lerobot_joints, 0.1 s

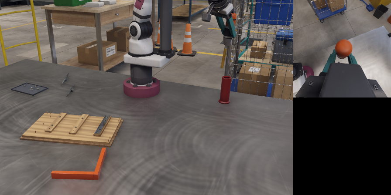R joints -70 9 104 13 86 -121, -16 371 1064, -56 20 -81, 44 89 -9, 34. Camera 1176 583 1318, -82 -39 -41, -42 91 -1
{"j1.pos": -69.7, "j2.pos": 8.9, "j3.pos": 104.1, "j4.pos": 13.3, "j5.pos": 85.8, "j6.pos": -121.2, "grip.pos": 43}

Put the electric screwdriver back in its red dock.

{"j1.pos": -71.6, "j2.pos": 11.0, "j3.pos": 106.8, "j4.pos": 17.9, "j5.pos": 81.2, "j6.pos": -130.6, "grip.pos": 31}
